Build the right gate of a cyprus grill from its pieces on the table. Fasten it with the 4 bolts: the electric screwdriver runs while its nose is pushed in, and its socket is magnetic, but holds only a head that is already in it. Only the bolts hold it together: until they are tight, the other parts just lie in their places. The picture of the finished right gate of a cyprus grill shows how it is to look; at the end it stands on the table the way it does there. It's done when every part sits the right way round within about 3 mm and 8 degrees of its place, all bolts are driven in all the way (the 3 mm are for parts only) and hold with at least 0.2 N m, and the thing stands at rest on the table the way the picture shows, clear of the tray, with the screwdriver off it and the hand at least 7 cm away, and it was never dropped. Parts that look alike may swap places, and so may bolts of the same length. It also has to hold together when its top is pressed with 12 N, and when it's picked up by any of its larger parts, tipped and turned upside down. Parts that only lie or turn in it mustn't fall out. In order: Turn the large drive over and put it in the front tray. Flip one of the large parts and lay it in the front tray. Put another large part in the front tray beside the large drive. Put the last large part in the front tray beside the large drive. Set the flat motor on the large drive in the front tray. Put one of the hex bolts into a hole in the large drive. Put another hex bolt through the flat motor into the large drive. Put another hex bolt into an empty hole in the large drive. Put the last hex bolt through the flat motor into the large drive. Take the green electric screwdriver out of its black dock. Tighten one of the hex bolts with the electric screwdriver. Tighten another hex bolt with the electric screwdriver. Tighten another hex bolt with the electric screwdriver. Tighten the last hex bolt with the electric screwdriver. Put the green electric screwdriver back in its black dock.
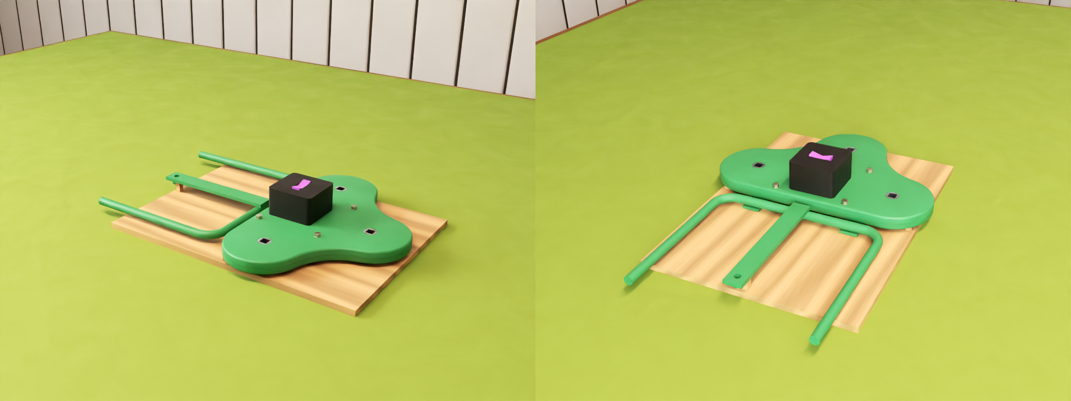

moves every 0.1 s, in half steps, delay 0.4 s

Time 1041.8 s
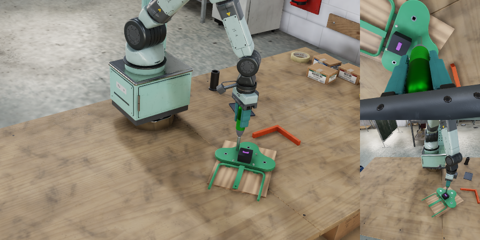C531 R561706596501600501465499594032e519578610

hold
R498510501
hold
hold
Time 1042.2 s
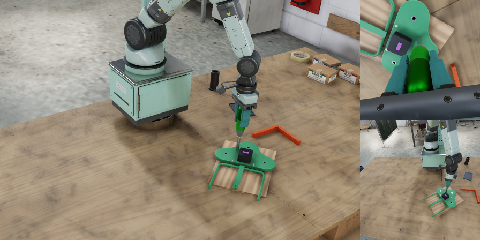C531 R561706596501600501465499594032e519578609

hold
hold
R500510500
hold
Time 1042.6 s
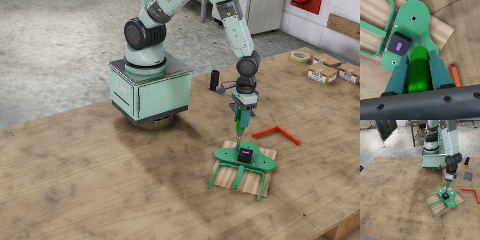C531 R561706596502600501465500594032e519578610

hold
hold
hold
hold
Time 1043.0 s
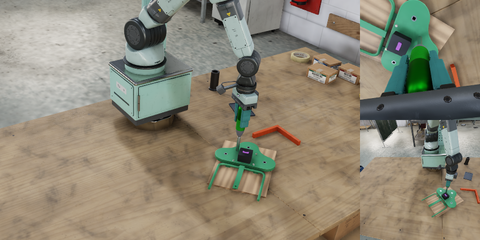C531 R561706596501600501464500593032e520578610

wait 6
Re500508488
hold
hold
hold
hold
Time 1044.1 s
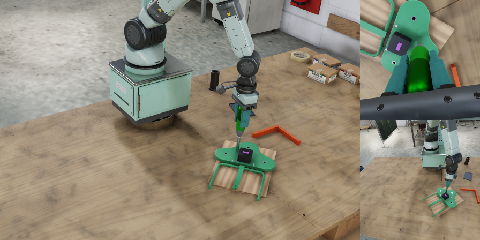C531 R561706596501600501465500594032e520578610

hold
hold
hold
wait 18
R499508498
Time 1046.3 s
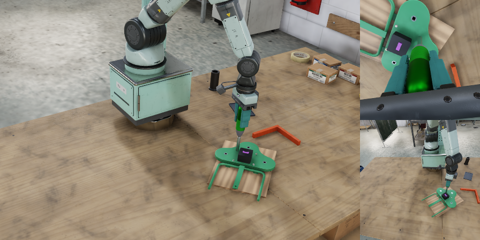C531 R561706596501600501465499594032e519578608

R500492500
R506474498
R531456492
R555444485
R569448481
R567464482
R555490485
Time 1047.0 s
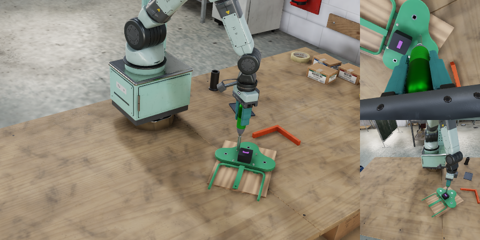C531 R562703596502600501465500594032e518577609

R534512490
R516514495
hold
hold
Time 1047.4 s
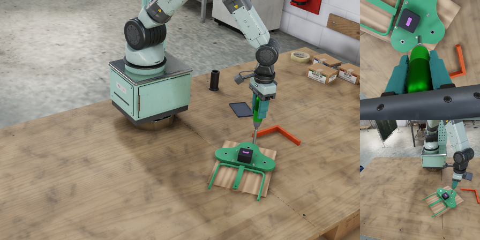C531 R576694592502600501465500594032e519578610

hold
hold
hold
hold
hold
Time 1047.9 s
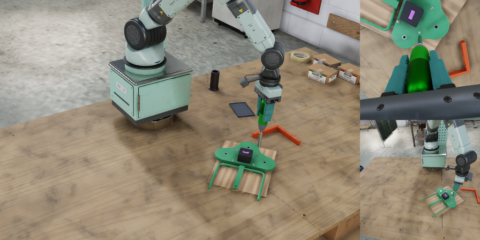C531 R579696591502600501465500594032e522581608

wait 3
R499502498
R496516498
R492530498
R494536499
R497534499
R500526500
R500522500
R500518500
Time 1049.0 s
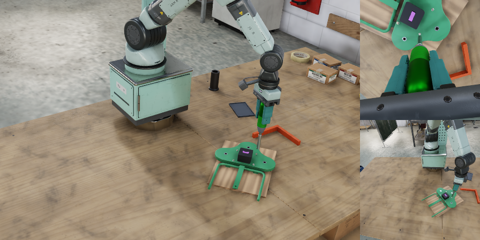C531 R578699591502600501465500594032e523582607

hold
R500508500
hold
hold
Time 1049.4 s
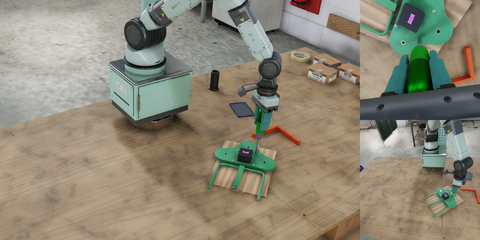C531 R578705591502600501465500594032e525585606

R500510500
hold
hold
R498512501
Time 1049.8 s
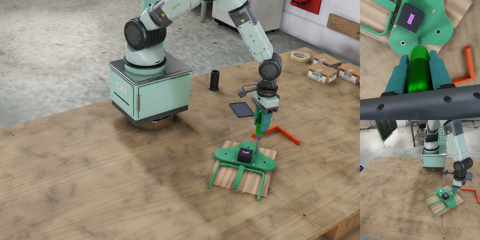C531 R578705591502600501465499594032e525585606

hold
hold
R500510500
hold
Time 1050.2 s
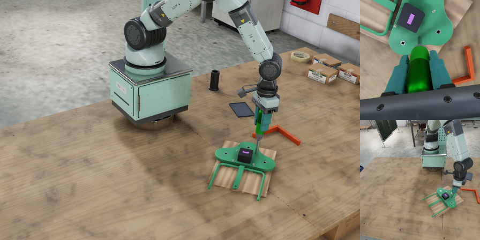C531 R578705591501600501465499594032e526586606

hold
R500512500
hold
hold
